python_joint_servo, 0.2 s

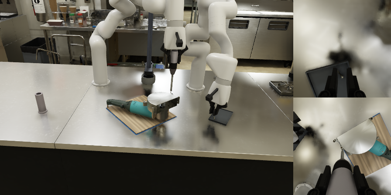R joints 111 34 -77 85 29 77 25, 411 135 318, 18 4 -98, 17 -99 -1, 38. L joints 2 1 -9 150 25 23 -75, 451 367 59, 15 -15 -98, -71 -70 0, 15. Camera 1468 48 674, -88 -3 -48, -5 100 3
right.servo_j([1.943, 0.602, -1.350, 1.492, 0.515, 1.339, 0.437])
right.gripper.move(0.038)
left.servo_j([0.033, 0.024, -0.152, 2.619, 0.437, 0.403, -1.304])
left.gripper.move(0.015)

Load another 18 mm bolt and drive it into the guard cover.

right.servo_j([1.937, 0.605, -1.345, 1.487, 0.517, 1.340, 0.438])
right.gripper.move(0.000)
